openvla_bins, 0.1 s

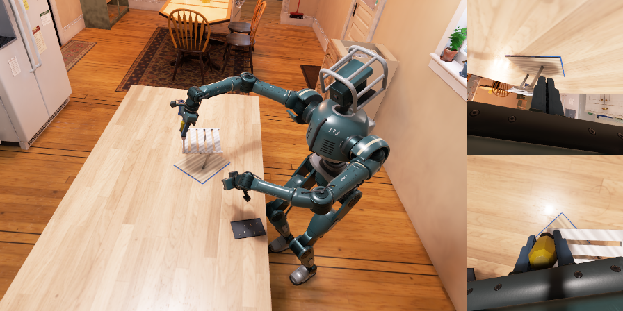R -250 -118 1527, -36 78 51, -36 -63 69, 28. L -31 121 1461, -41 6 91, -88 25 -41, 2. Base. Camera 1180, 9 -76 -64

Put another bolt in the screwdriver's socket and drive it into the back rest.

128 128 128 128 128 128 34 128 128 128 128 128 128 0 128 128 128
